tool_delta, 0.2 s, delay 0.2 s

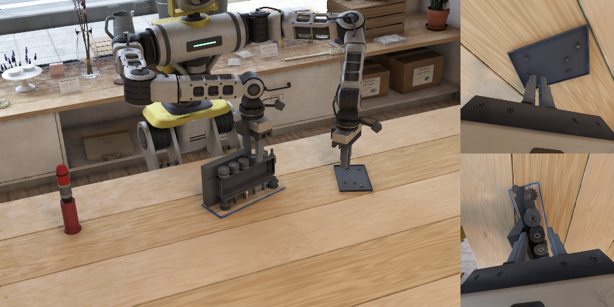R 33 855 1573, 1 100 0, 62 -1 -78, 39. L 311 957 1689, -1 100 0, -54 0 -84, 8. Base. Camera 1752, -2 47 88, 100 4 0

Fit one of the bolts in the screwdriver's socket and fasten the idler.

R458483454500500516510 L496492498500500413501 B500500500
